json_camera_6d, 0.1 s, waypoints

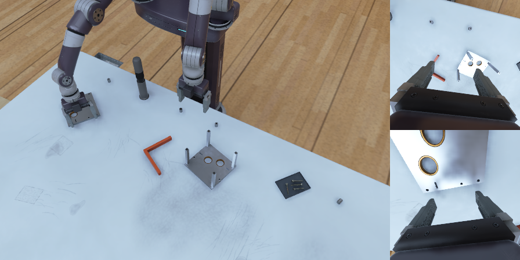R -491 -47 1342, 11 70 70, 90 -37 24, 94. L -5 -101 1130, 0 58 82, 87 41 -29, 94. Base. Camera 1863, 0 -58 -81
{"right": {"position": [-0.491, -0.047, 1.342], "rotation": [-0.433, -0.603, 0.671, 0.895, -0.374, 0.241], "gripper": 0.094}, "left": {"position": [-0.005, -0.101, 1.130], "rotation": [0.500, -0.708, 0.498, 0.866, 0.408, -0.290], "gripper": 0.094}, "base": [0.000, 0.000, 0.000]}

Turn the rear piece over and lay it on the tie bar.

{"right": {"position": [-0.496, -0.042, 1.357], "rotation": [-0.424, -0.605, 0.674, 0.900, -0.364, 0.239], "gripper": 0.094}, "left": {"position": [-0.004, -0.101, 1.131], "rotation": [0.500, -0.708, 0.498, 0.866, 0.408, -0.289], "gripper": 0.094}, "base": [0.000, -0.001, 0.000]}
